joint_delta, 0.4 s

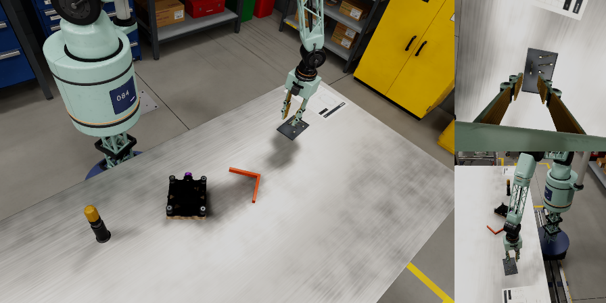R joints -34 63 96 1 21 -45, 697 460 62, 0 0 -100, 98 -19 0, 44. Torso joints 303. Base. Camera 876 -629 1011, -26 59 -76, 86 50 9

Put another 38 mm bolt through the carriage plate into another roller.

R499504498500498501471 B500500500
